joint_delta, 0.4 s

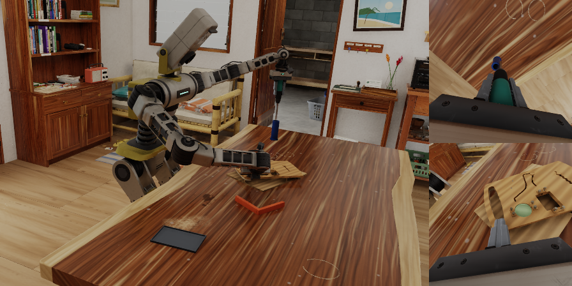R joints 62 24 -74 65 -59 79 -91, 445 -15 46, -41 70 -58, 86 51 0, 0. L joints 114 77 -88 57 -100 113 -76, 369 627 279, 1 1 -100, -81 -59 -1, 32. Torso joints 346. Base. Camera 888 -1469 669, -37 88 -31, 91 41 6

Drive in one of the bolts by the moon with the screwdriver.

R499500499500499499500500 L516531468729597503762468 B500500500
